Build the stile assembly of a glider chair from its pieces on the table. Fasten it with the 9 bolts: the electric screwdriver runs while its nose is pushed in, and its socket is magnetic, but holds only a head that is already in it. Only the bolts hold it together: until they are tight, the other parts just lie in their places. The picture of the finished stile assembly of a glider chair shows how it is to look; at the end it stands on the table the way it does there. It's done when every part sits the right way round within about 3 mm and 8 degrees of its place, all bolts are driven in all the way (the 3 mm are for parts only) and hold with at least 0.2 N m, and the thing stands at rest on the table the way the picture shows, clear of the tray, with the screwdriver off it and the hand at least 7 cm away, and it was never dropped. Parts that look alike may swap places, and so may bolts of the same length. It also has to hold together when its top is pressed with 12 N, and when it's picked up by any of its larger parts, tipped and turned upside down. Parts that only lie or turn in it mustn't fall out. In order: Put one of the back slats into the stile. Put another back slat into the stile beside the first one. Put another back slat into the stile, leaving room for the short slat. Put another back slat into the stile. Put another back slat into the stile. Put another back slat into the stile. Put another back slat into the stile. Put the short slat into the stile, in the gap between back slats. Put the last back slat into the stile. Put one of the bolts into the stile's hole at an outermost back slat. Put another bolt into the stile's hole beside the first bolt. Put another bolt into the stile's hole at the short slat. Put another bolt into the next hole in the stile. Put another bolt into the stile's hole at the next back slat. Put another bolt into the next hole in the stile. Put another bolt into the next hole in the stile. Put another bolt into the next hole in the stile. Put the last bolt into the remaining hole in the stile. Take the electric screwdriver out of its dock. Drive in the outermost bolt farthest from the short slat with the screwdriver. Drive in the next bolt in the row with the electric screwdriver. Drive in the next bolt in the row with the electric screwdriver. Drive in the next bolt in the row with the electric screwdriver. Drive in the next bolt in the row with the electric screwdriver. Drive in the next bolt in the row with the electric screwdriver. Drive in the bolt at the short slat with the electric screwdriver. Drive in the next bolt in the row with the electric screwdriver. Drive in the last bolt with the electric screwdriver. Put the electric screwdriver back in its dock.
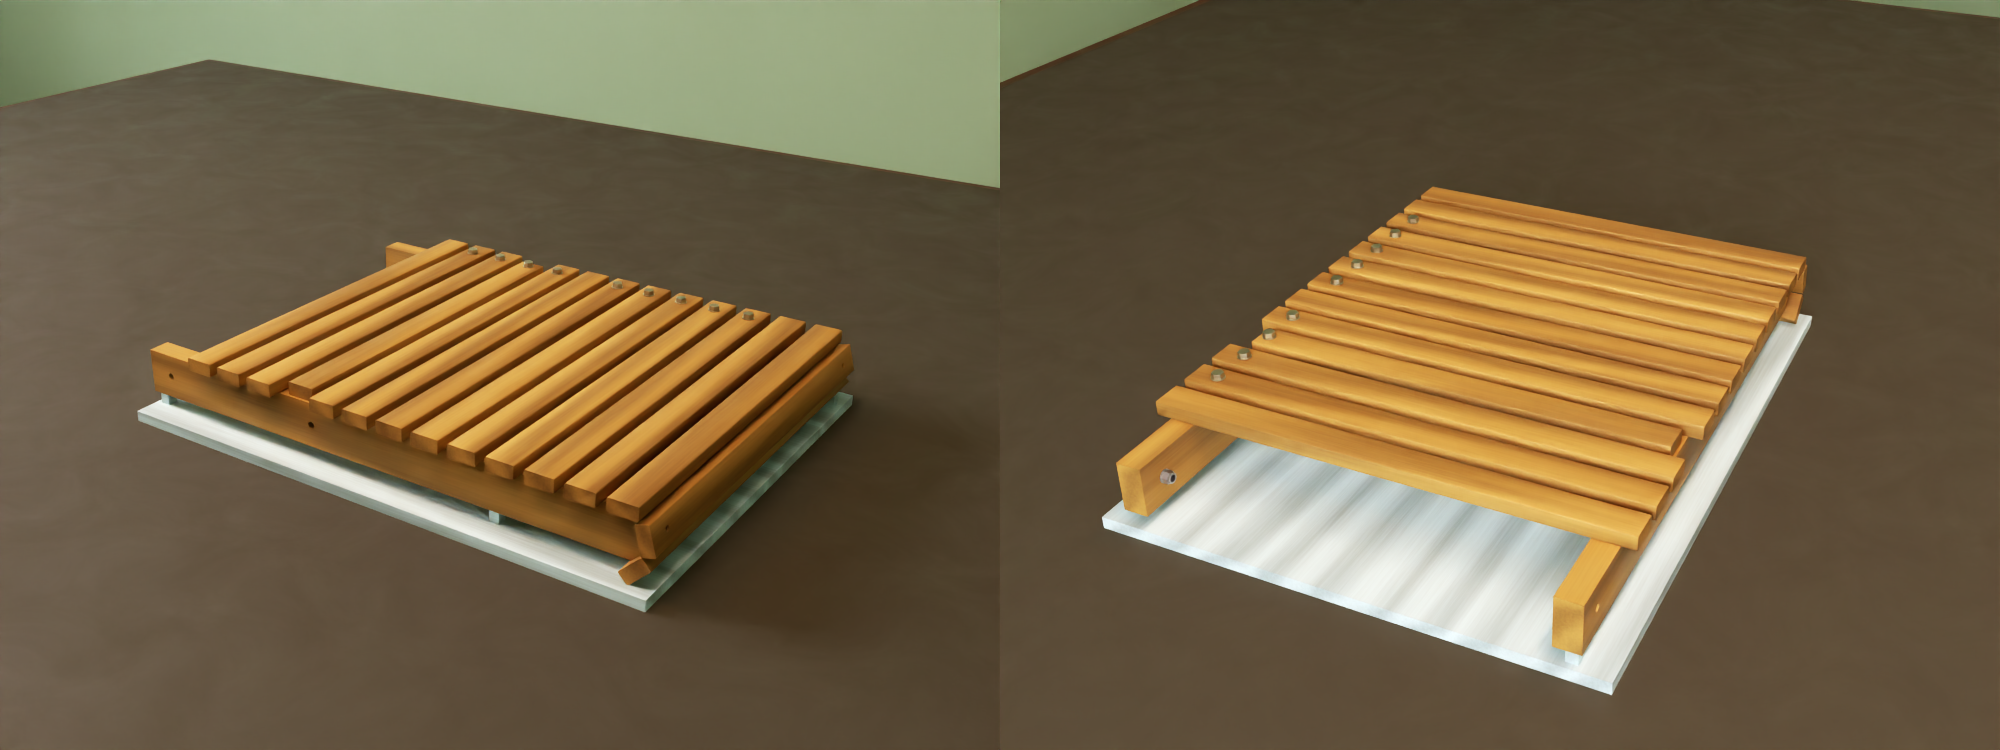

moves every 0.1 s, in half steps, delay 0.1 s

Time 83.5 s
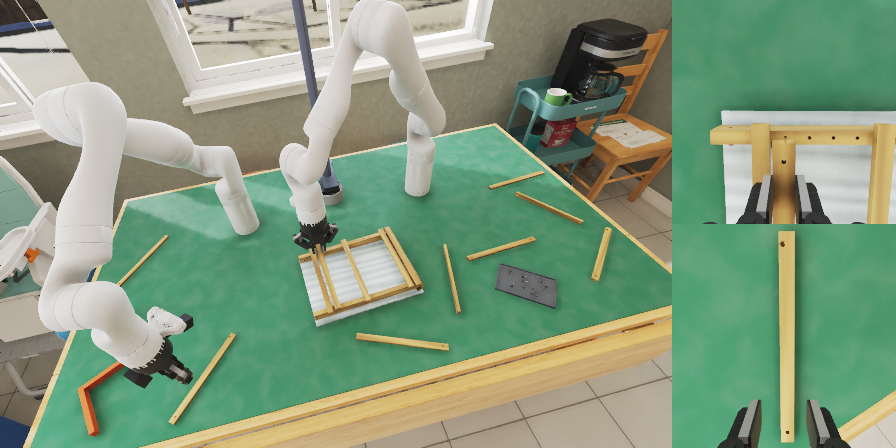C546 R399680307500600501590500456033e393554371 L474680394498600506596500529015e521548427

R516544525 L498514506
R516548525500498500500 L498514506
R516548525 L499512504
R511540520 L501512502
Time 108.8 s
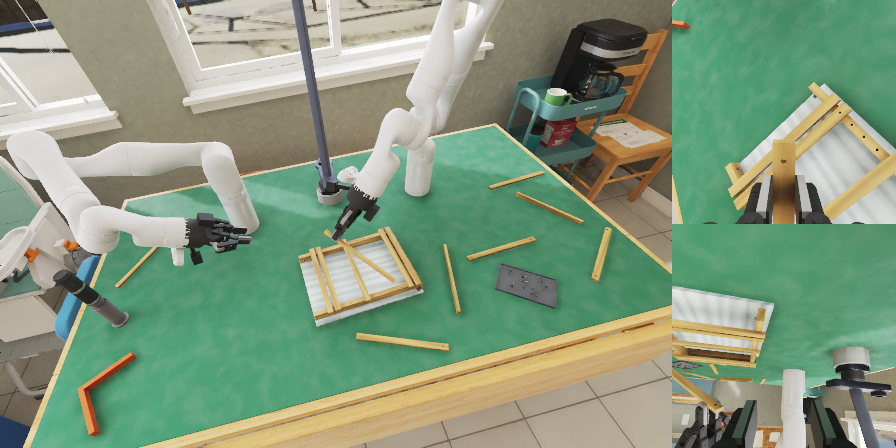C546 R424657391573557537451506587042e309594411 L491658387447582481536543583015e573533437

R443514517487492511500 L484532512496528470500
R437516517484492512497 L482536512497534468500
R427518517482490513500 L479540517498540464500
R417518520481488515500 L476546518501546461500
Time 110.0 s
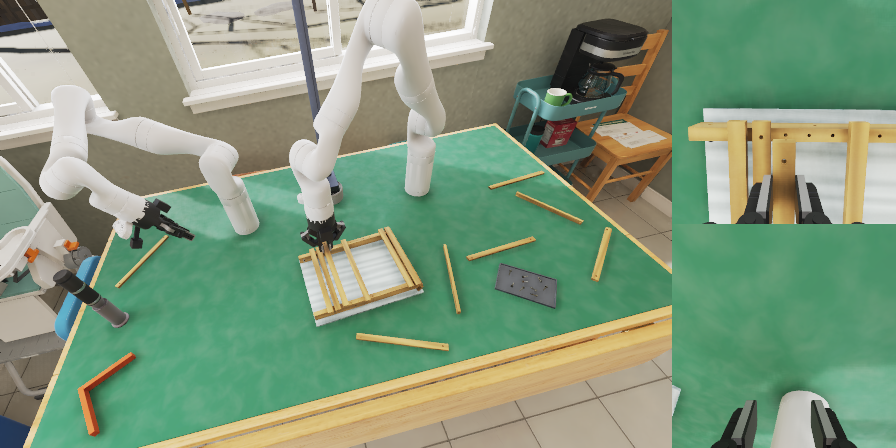C546 R371668407540589519427519566039e308586460 L480679395499600505596500529015e527546426

R401522526483482524500
R401522526483482524500
R401522526483482524500e513532572
R401522526483482522500
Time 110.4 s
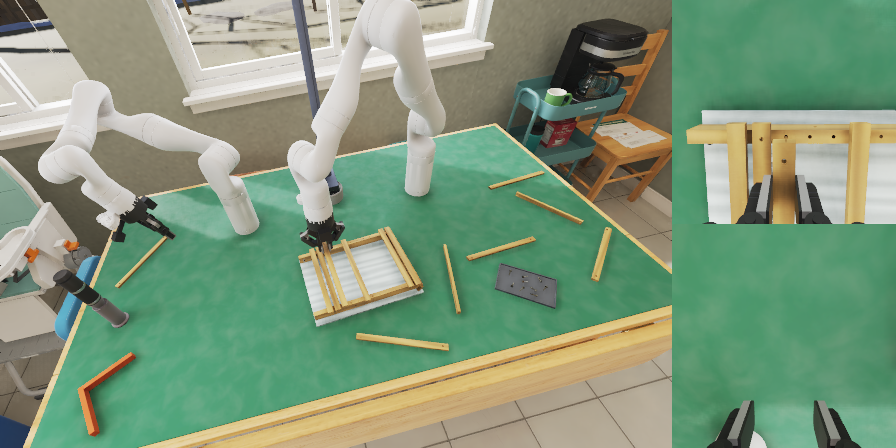C546 R350673413524596511417514554043e311590477 L479679395499600505596499529015e526546426

R404520524485484523497
R410518522487484523500
R424514520490486520500
R439512516491490516500
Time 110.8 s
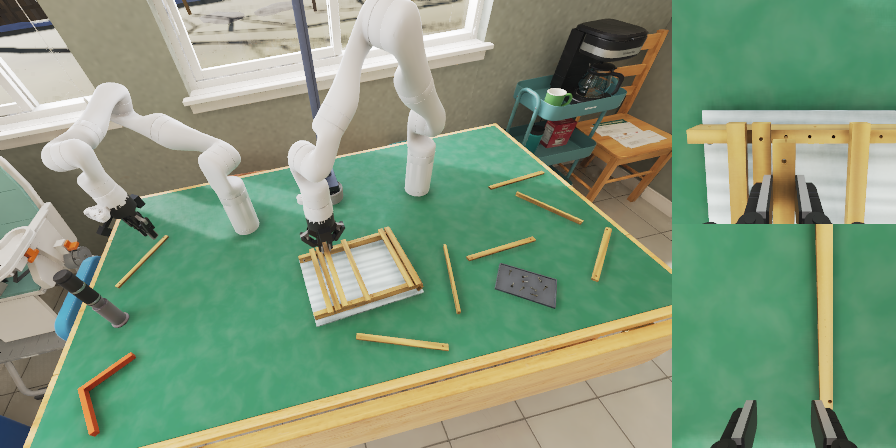C546 R330677418508600503410506542040e314598492 L479679395499600505596499529015e526546425

R457508511494492513500
R473508507495494509500
R487504502
hold
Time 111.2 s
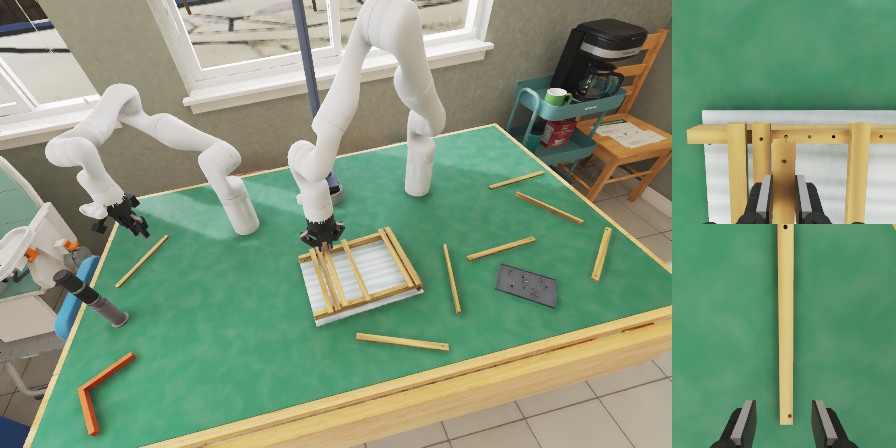C546 R322679420501600499407501538040e317602498 L479679395499600505596499529015e526546425

hold
hold
hold
hold
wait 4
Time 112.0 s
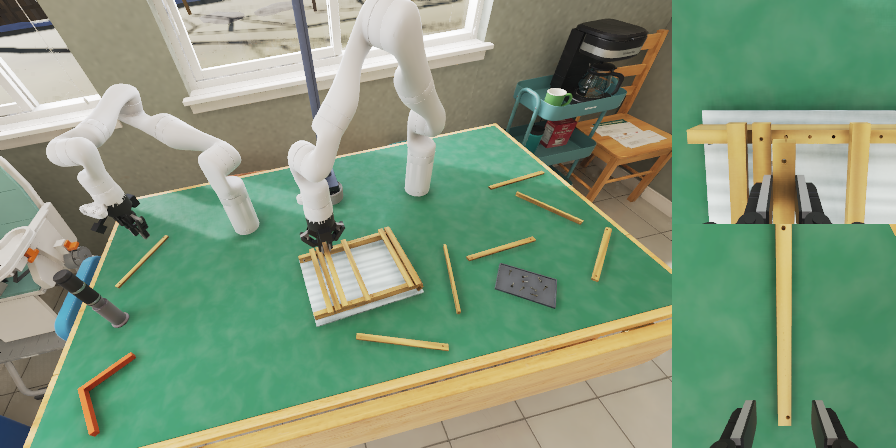C546 R322679420500600499407501538040e317602499 L479679395499600505596499529015e526546425

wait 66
R501502498500500500497
R497508495 L500502500
R497516489500500500493 L501504502
R494526484 L501508504
R491534479 L501512504499500502500
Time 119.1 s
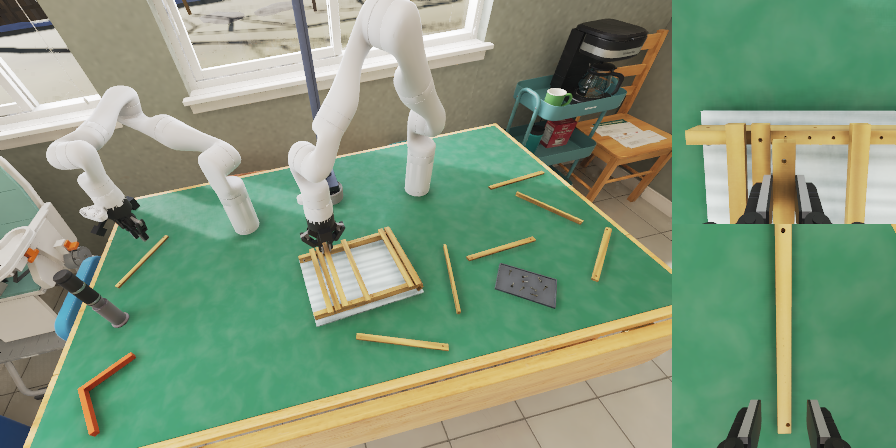C546 R321681419500600499407501538033e316603498 L480680395499600505596499529015e526546425

R491542473e475536472 L501514504
R492546471 L501514504
R491546474 L499512504499500502500
R491540481 L499510504
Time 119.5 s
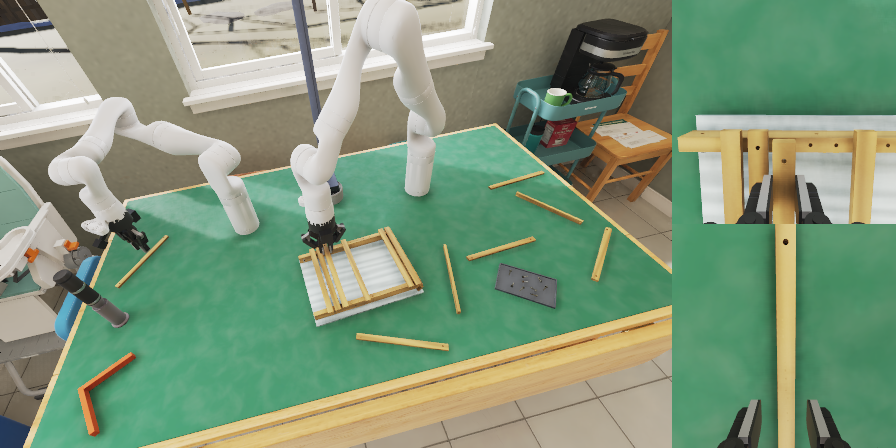C546 R320690413501600499407501538033e311609492 L480683396498600505596500529015e526547425

R493532488500498500500 L499508502
R495524495 L500506500
R497516497 L500506500
R501510498 L500504500
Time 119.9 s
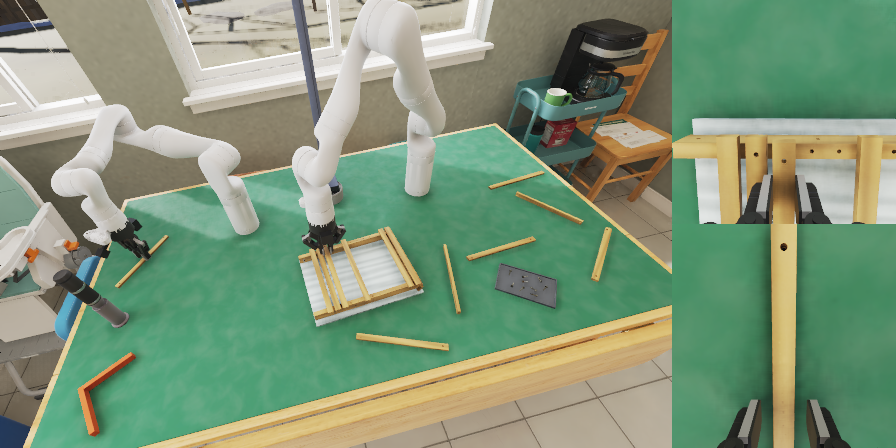C546 R318696411501600500407501537033e309614489 L480684396498600505596501529015e526548424

R500504500
hold
hold
R500500500500500500467
L500502500
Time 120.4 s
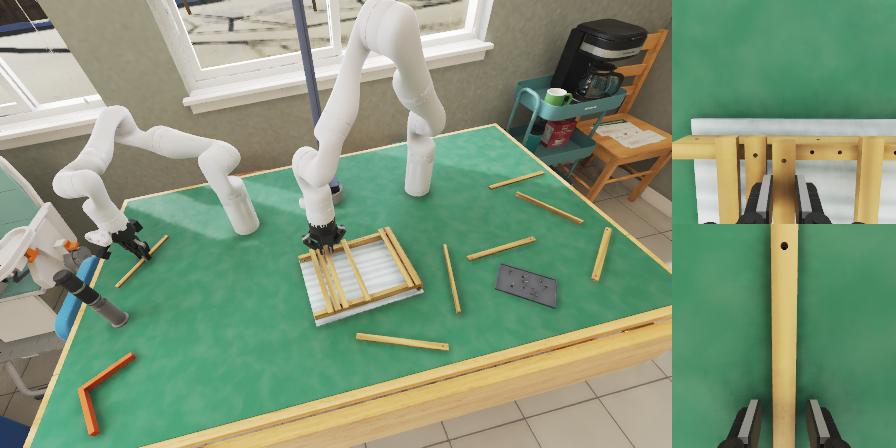C546 R318697411501600499407501537033e309615489 L479685396498600505596501529015e525548424

hold
hold
hold
hold
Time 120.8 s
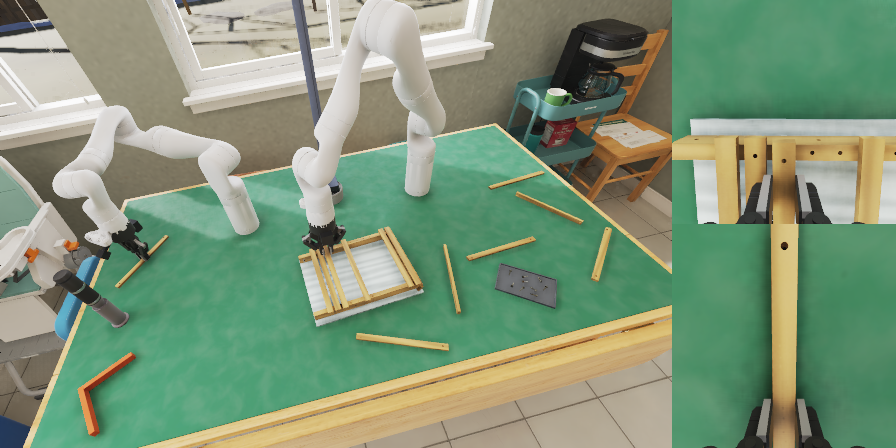C546 R318697411501600499407501537014e309615489 L480685396498600505596501529015e525548424

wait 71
L500500500500500500514
L500500500500500500505
hold
hold
hold
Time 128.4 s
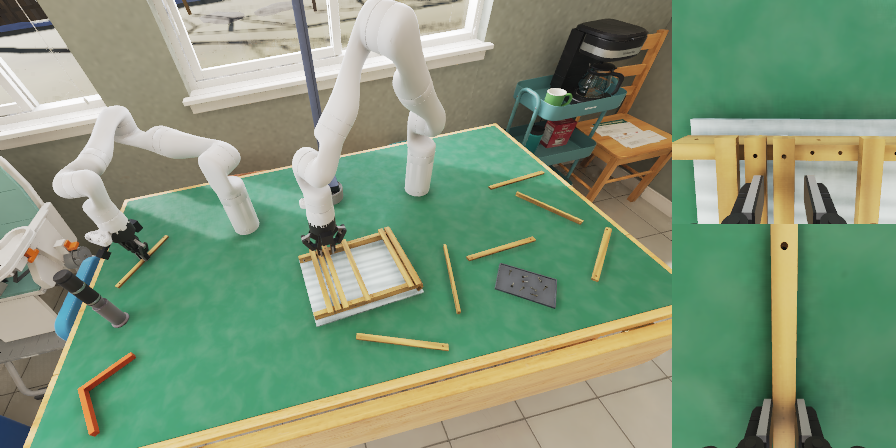C546 R318697411501600499407501537014e309615489 L479685396498600505596501529027e525548424

hold
R500496500 L500498500
R500490500 L500492500
R500480500500502500500e502490501 L501484498501498502500
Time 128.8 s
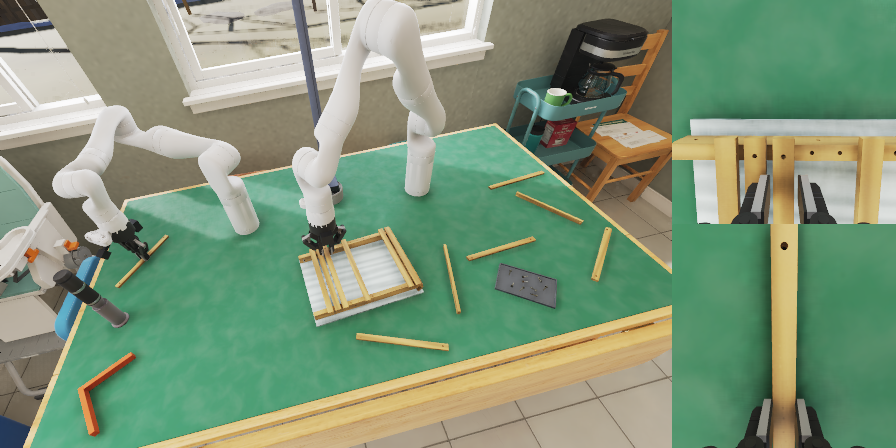C546 R318697411501600499407501537014e309615489 L480685396498600505596501529020e525548424

R504470501500504500500 L505474495500492506505
R515462500501510498500 L510464493499486512504
R530458496502518492500 L515452492498480520500
R546458492505528489500 L522446488500472529505
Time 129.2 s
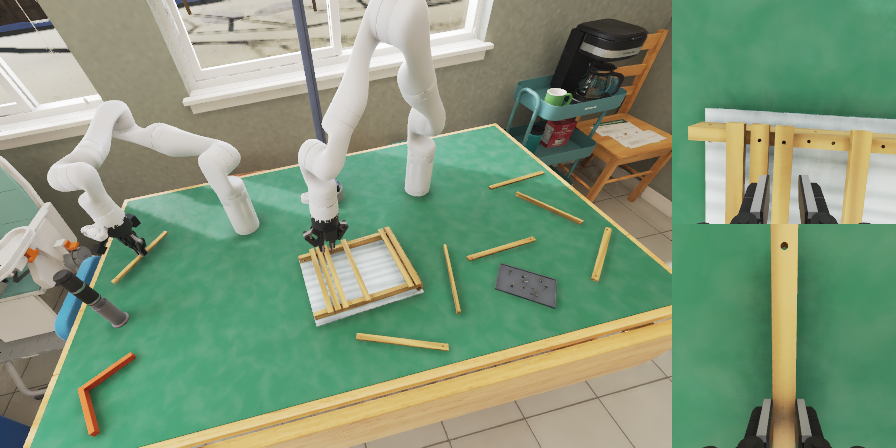C546 R320690411502600500409502542014e309611489 L481679395491600504593507536026e530544426

R560464488508538486500e509422469 L527440485502462536500
R569470484509544484500e518398466 L530440484503460540504
R571476485509546482500e525394463 L527444485505462541500
R570480487509548482500e529402463 L527450487507464540500
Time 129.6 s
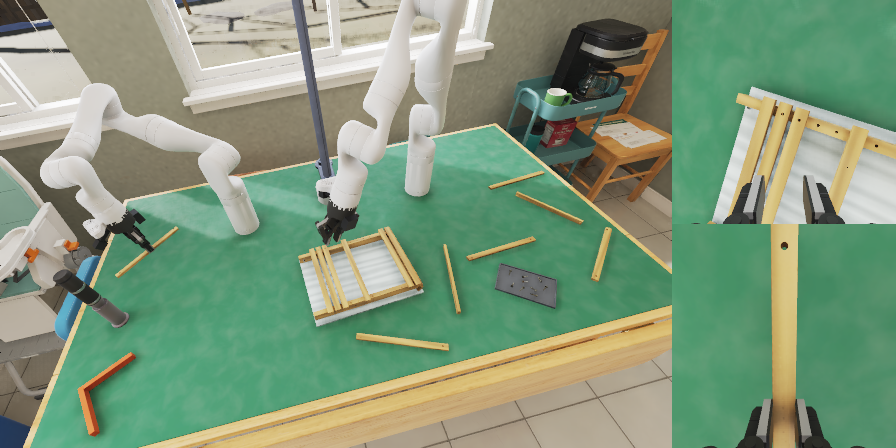C546 R333683408511599503425506566014e311595483 L486667393466594499576528558028e550536431

R570482487511548482500e532408461 L523452486508466538500
R568484486513546485500e535414458 L523454486510470536500
R566484488513544485500e535420456 L523454486512472537500
R568484488515544485500e541424451 L525454486514472539504e604516501
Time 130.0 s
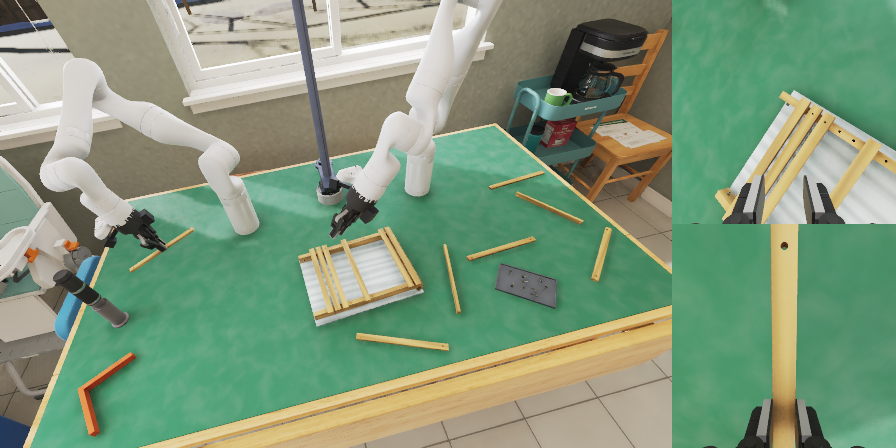C546 R348680405524597506452506587014e318575473 L491657390444582494551541575028e571534435

R572482487517546484500e540430447 L525452486517470542500
R577480487519550485500 L527450485518472545505
R584478484523552484500 L532446484522472548500
R590478482528554483500 L536442483526472553500
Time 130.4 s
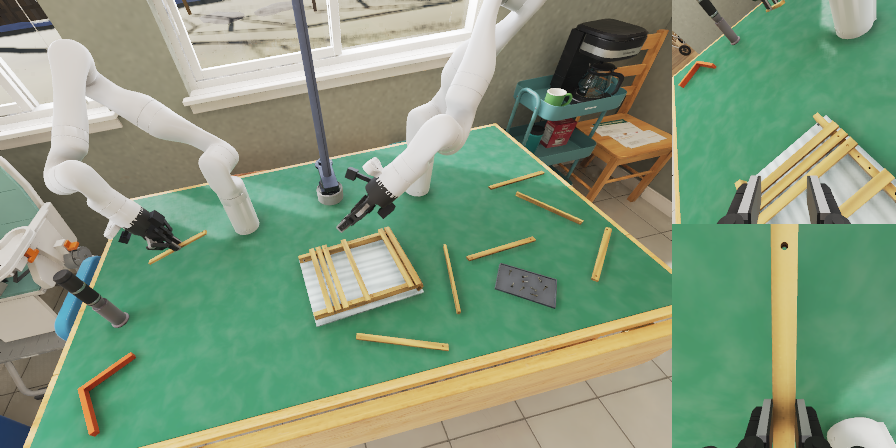C546 R363676403536593509485497599014e325560463 L497647387424564488522542588033e592537436

R595476481532554484500 L537438481530474556500
R597476482534556483500 L536436477530478556503
R598476484536556483500 L534434476532482557500
R600476485538556482500 L536434477534484557500
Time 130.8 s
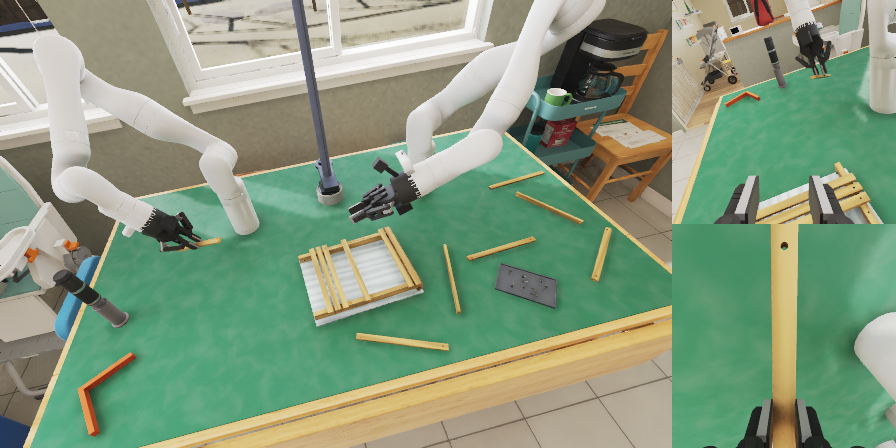C546 R383671399550585513522473594014e329554451 L505634383408535483492525597036e617549436

R600476485542554483500 L535440481531488552500
R600480485546552484500 L529450485527490545500
R599480482548550485500 L522462488519494535500
R601476483550550485500 L515474492514498525500
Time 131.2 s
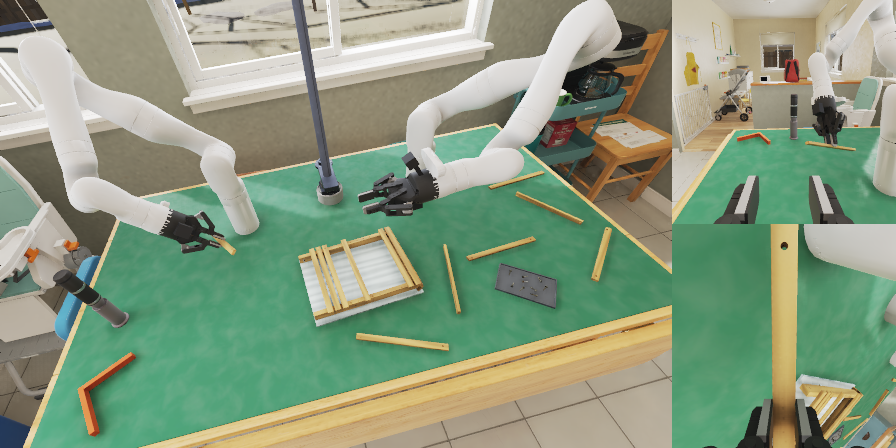C546 R404666396565575516549443566014e331552437 L511623380402507479479499598036e633564435

R601474481552548486500 L510484495508498517500
R599472480554544486500
R597472480556542487500
R597472482558540487500
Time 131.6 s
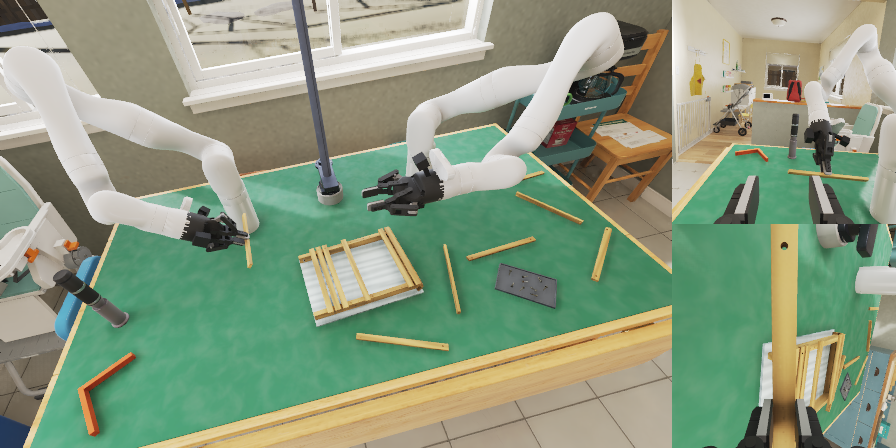C546 R425661391577561519558421520014e334553422 L513620379402499478479493597036e638570434

R599472482560538486500e502532420
R599474480562534487500
R601474481564532487500
R601474481563530489500
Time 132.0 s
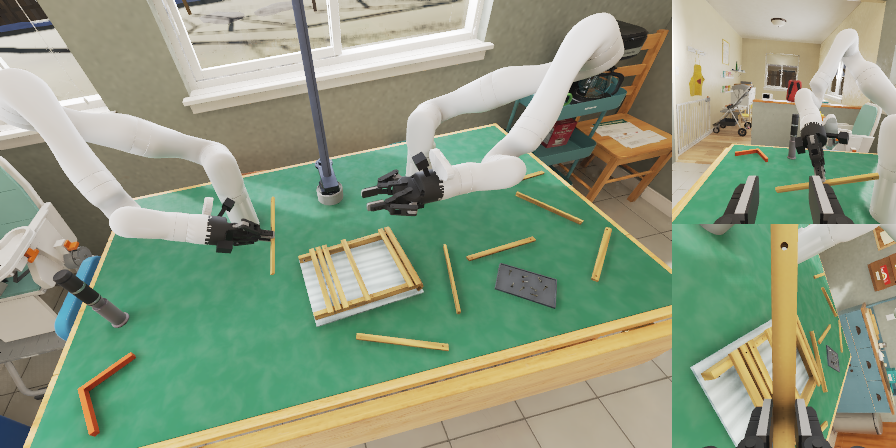C546 R446655387586545522550419470014e336558404 L513620379402499479479493597036e638570434

R601474483565526490500
R601474483568524488500e516564407
R599476482568522488500
R599474482567518490500
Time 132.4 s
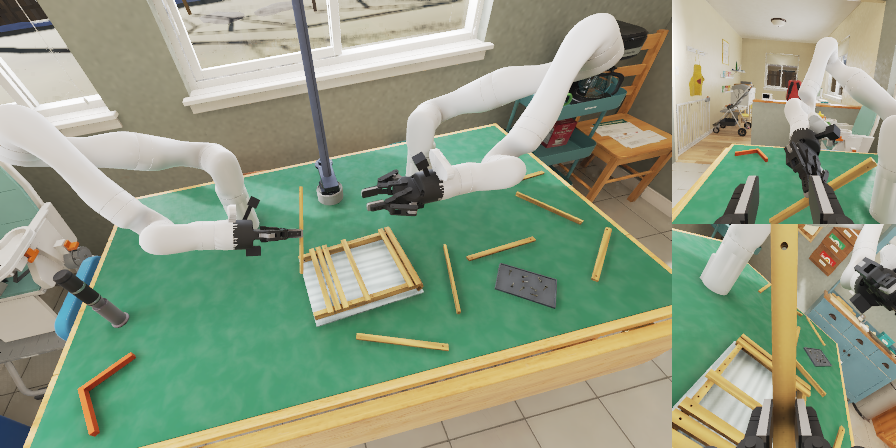C546 R467649384593528523536442427014e341567384 L513620379402499479479493597036e638570434

R597474482567516490500
R595474481567512490500
R586476483561510490500e542574427
R573480485550506491500
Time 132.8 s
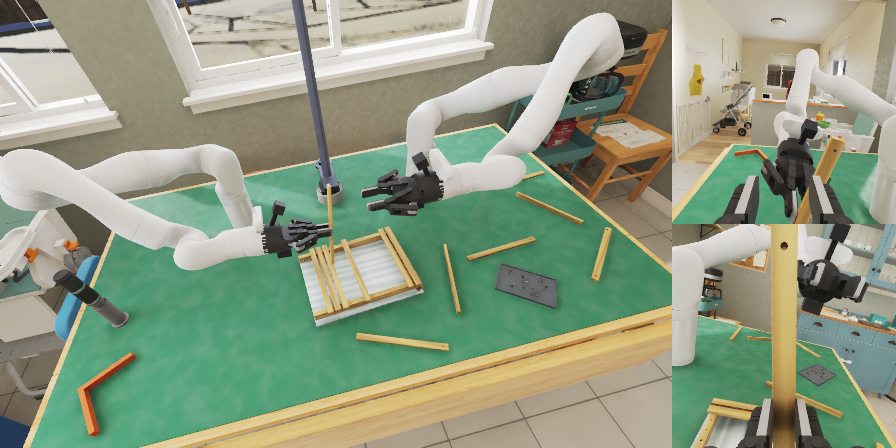C546 R487644380597510524525482405014e350581366 L513620379402499479479493597036e638570434

R555486491539504494500
R540490491528504496500
R524494494518502497500
R511498497
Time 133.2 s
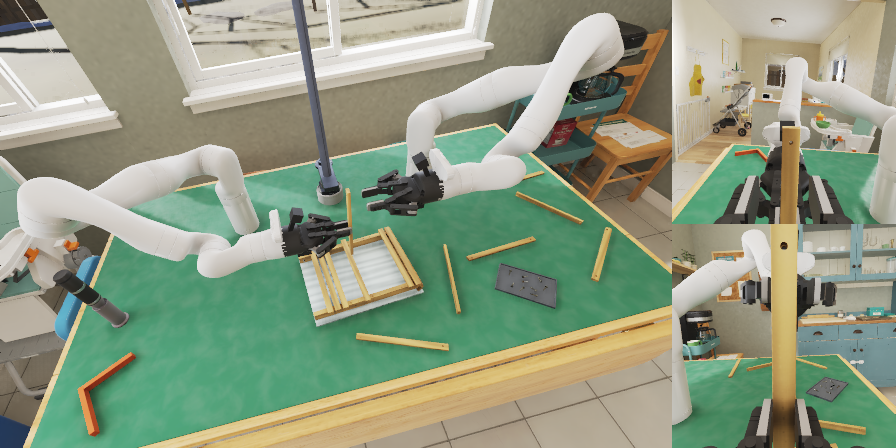C546 R498641378597501522522506403014e358591356 L513620379402499479479493597036e638570434

hold
hold
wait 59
L500500500500500500495
L498500499
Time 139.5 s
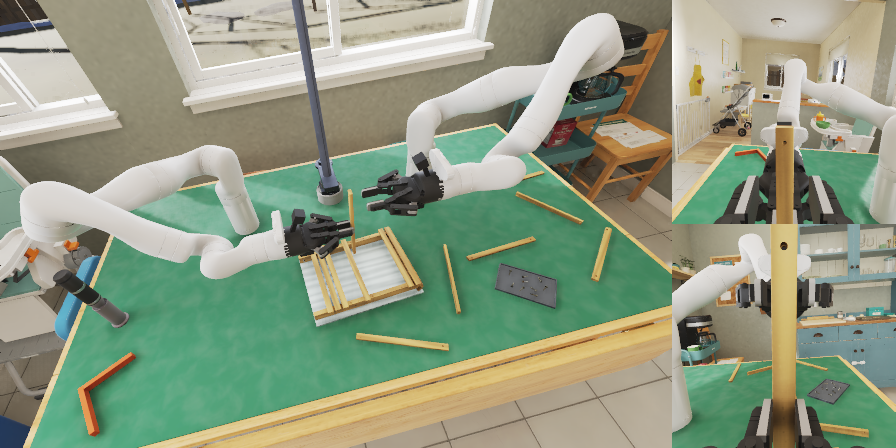C546 R499641377597500522522508403014e359593355 L513620379402499479479493597036e638570434

L494500498500500500491
L490500499
L486500498
L482498497
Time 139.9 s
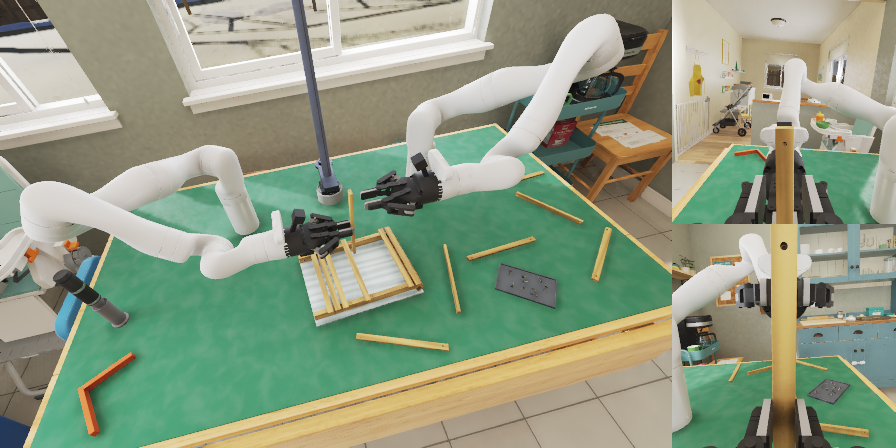C546 R499641377597500522522508403014e359593355 L512620379402499479479493597026e638570433

L481498495
L480498496
L481500495
L484500498
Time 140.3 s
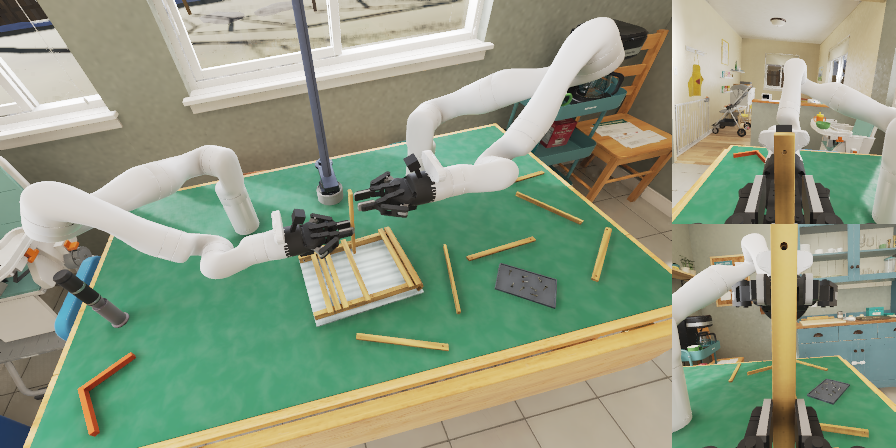C546 R499641377597500522522508403014e359593355 L508620378402499479479493597026e636571430

L488500497
L492498498
hold
hold
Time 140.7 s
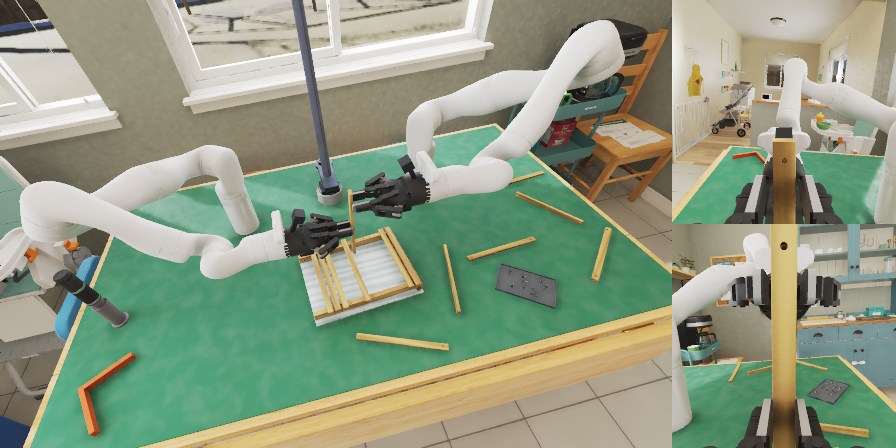C546 R499641377597500522522508403014e359593355 L505620377402499479479493597026e635572428

L500500500
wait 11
L500500500500500500474
hold
hold
hold
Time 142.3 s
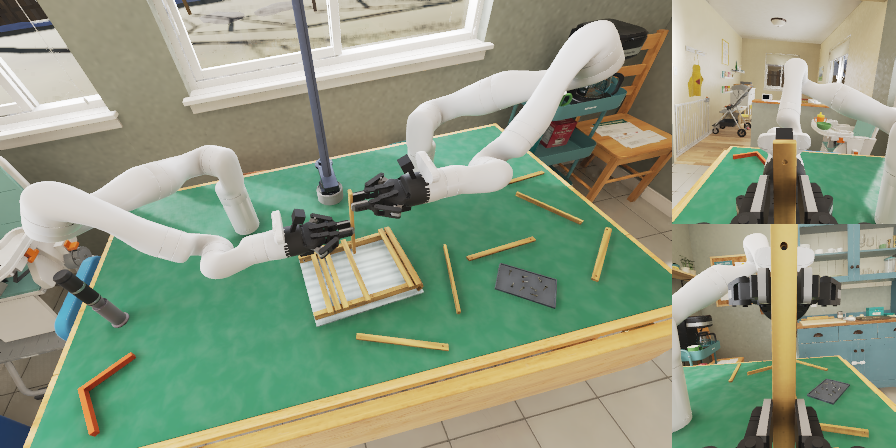C546 R499641377598500522522508403014e359593355 L505620377402499479479493597015e635572428

hold
hold
hold
hold
hold
L500500500
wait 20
R500500500500500500523
hold
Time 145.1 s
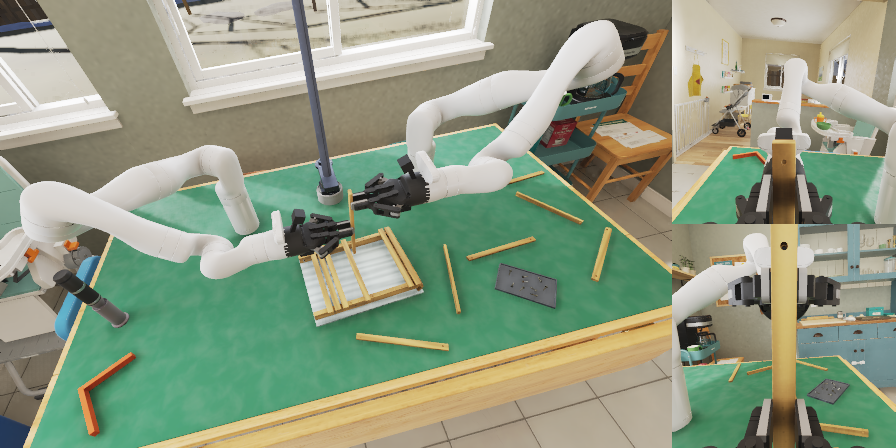C546 R499641377597500522522508403014e359593355 L505620377402499479479492597015e635572428

hold
hold
hold
R494500498
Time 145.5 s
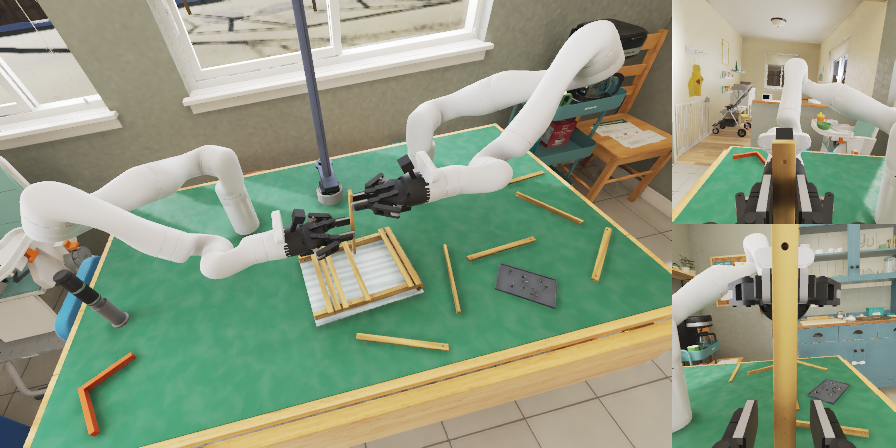C546 R499641377597500522522508403038e359593355 L505620377402499479479493597015e635572428

R488500499 L503500503
R477500493 L507500504
R467500493e474490520 L510502503499500498500
R452500486 L507508504496500493500
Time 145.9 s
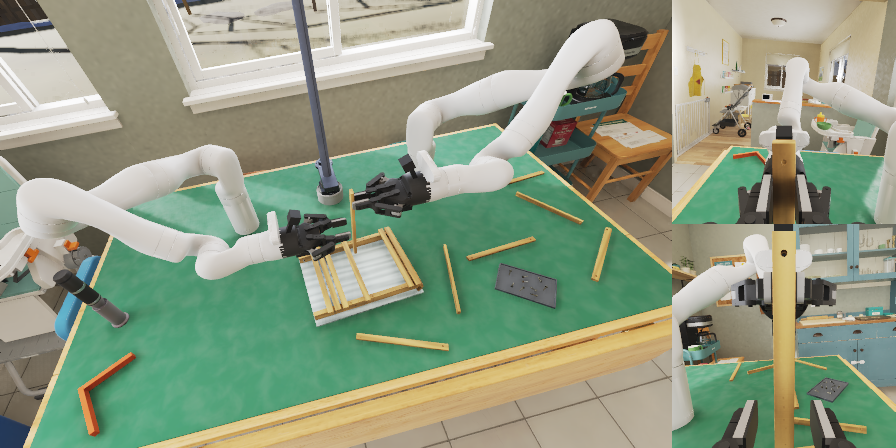C546 R495641377598500522522508403038e357592356 L506620378402499478479493597015e636572428

R438498484500500500504 L504518507490502485500
R424498481 L501530513484504475500
R414498480 L496540515479506465500
R407500478 L488550520475510456500
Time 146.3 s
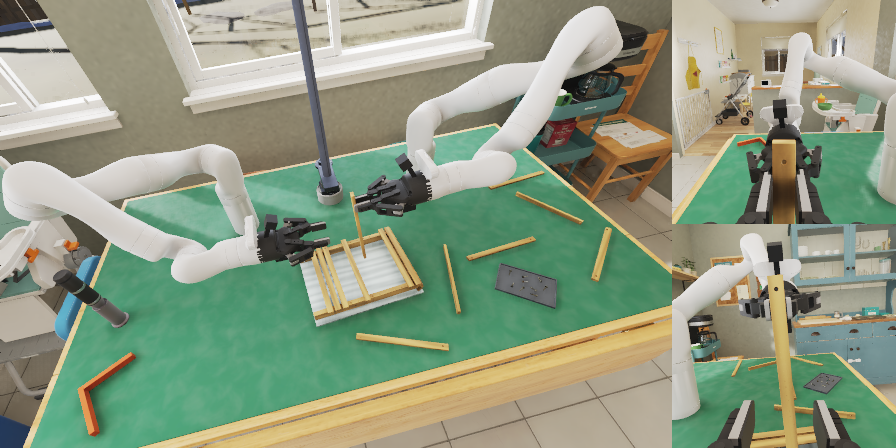C546 R481641373598500521521508403042e348586364 L507624379403510479480504598015e633566431

R404500479 L481560522471514448500
R400500478e457482550 L479566521468518445500
R398500479 L479568521468520445500
R400500478500498500503 L482568520470524444500
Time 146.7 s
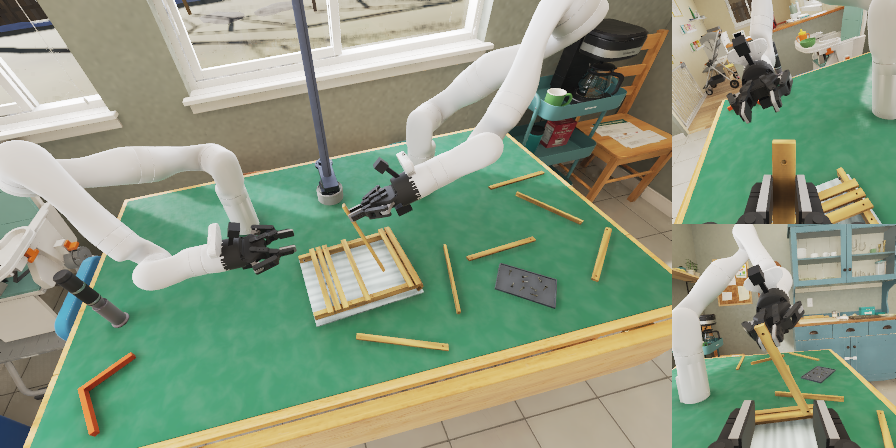C546 R461641369598500521521508403042e339580375 L503637384410541484497530595015e619551435

R409500478500498500503 L481566522474528445500
R423500480500498500503 L482562520476530447500
R439500487501498498495 L482556520478530452500
R453498491e482508513 L485550516482530455500
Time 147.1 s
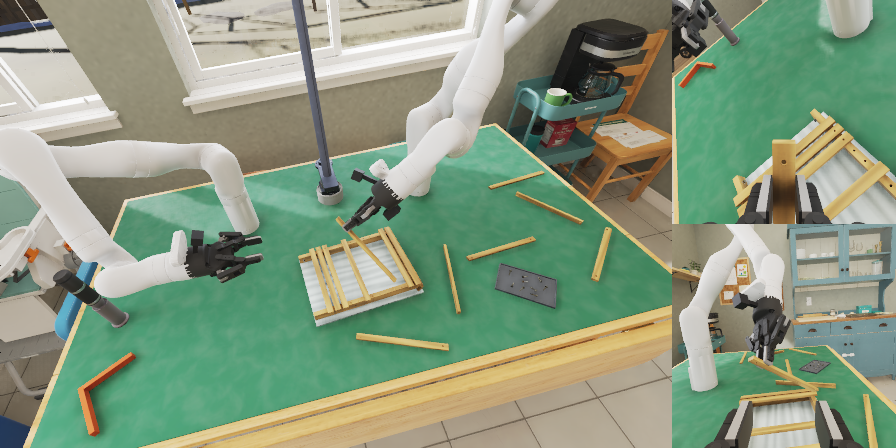C546 R443641365598501521521508403045e333577383 L499651388428569490530543585015e596539435

R467498493 L487548517485530456500
R477498493 L487548517487530459500
R487500496 L486548519491530460500
R492500498 L486546519493532460500
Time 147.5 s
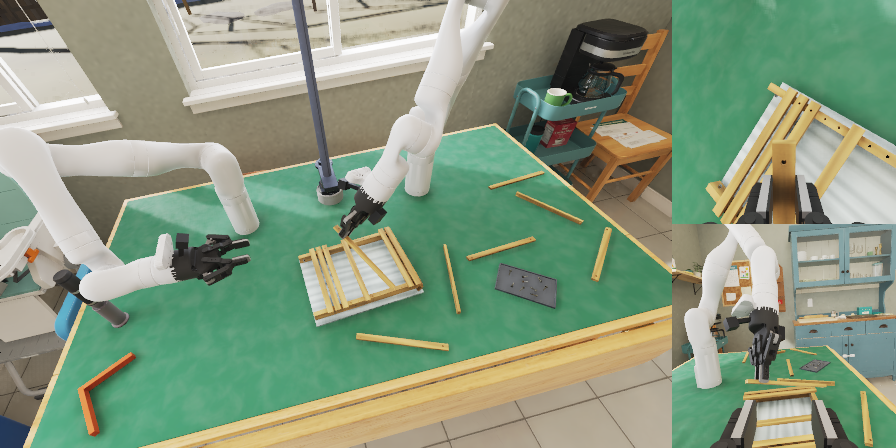C546 R436640363598500522522508403039e330578386 L496661391449586496560539570015e574534434

L487546517493534460500
L486550519495538459500
L486554519498540458500
L486552519498536462500
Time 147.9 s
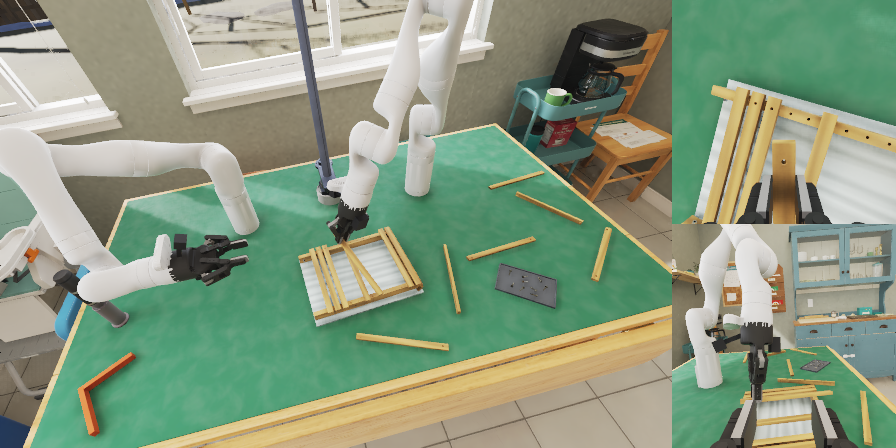C546 R435640363598500522522508403039e330578386 L493671395475597502584521550015e554536432

L489544518501532467500
L490532514501524475500
L493522510501516482500
L496512507501508490500
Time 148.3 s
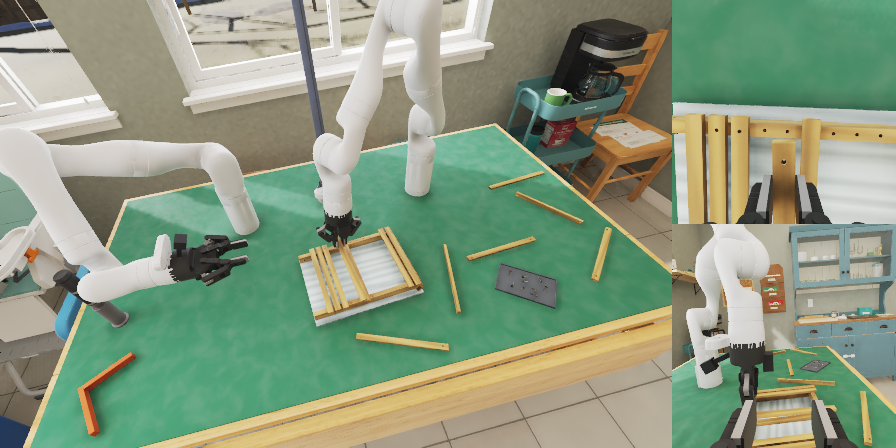C546 R435640363598500522522508403039e330578386 L490678397496600505595502531015e537541427

L499506504
hold
hold
hold
hold
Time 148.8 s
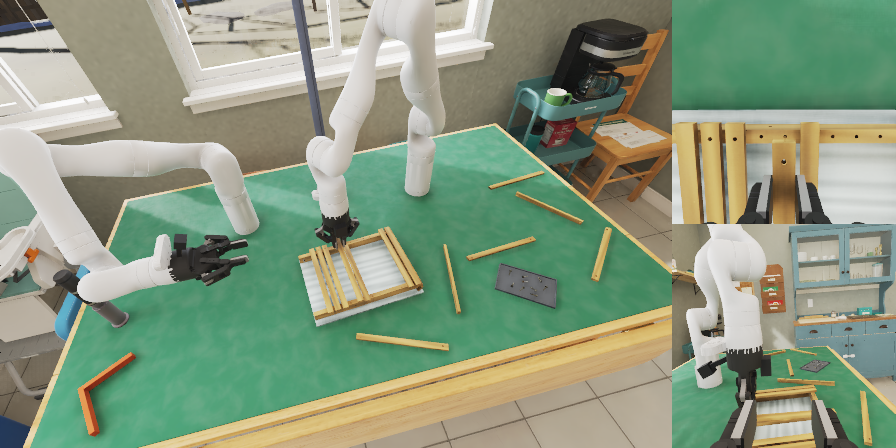C546 R435640363598500522522508403039e330578386 L490679398499600505596499529015e534543427

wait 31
L500502500
L499504502
L501506504502500501500
L501508504
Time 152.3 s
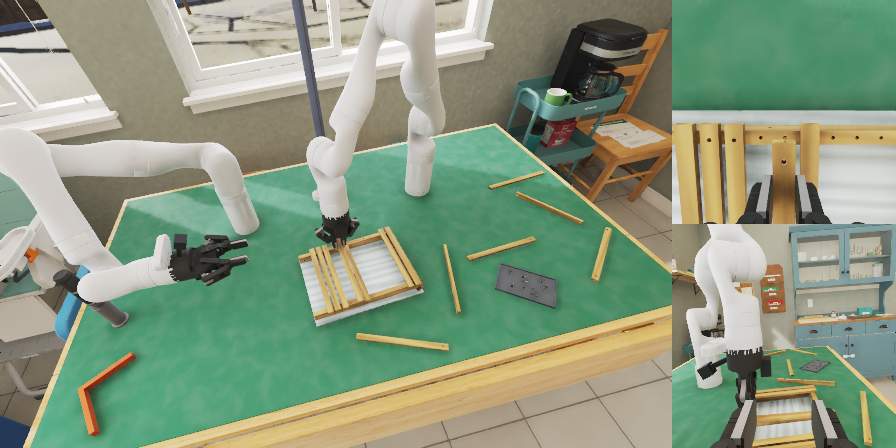C546 R435640363598500522522508403039e330578386 L490680398499600505596500529015e534543427

L501510504e494502500
L499512504
L499514504
L499514504
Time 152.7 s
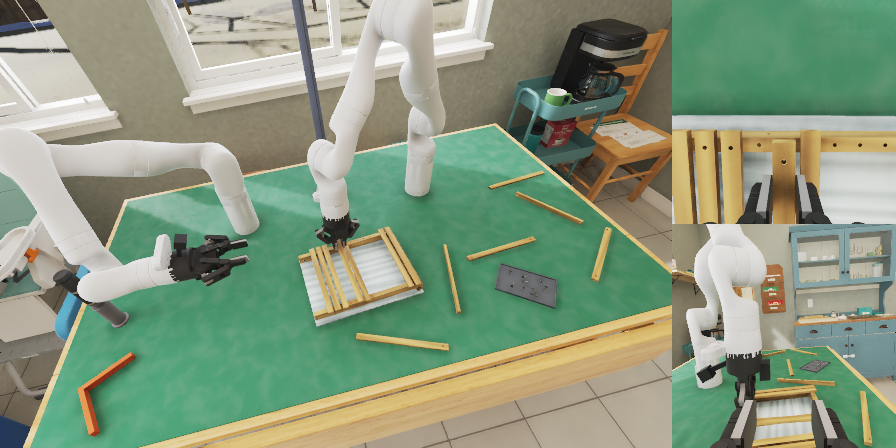C546 R435640363598500522522508403039e330578386 L490682399499600506596500529015e533543426

L499510504499500502500
L500508500
L501506498
L498506499
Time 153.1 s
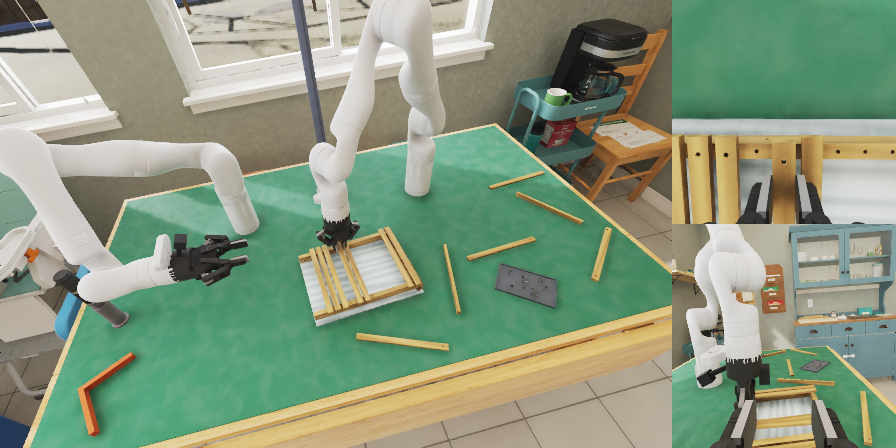C546 R435640363598500522522508403039e330578386 L490685399498600506596500529015e532544425

hold
L500504500
hold
hold
